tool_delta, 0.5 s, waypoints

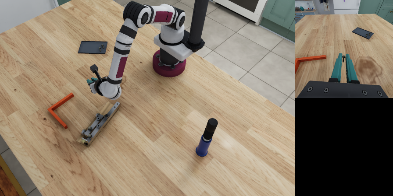R -256 851 732, -50 55 67, 82 6 57, 11. Camera 940, 0 80 60, 100 0 0

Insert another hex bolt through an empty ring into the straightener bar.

R428458396525536483496
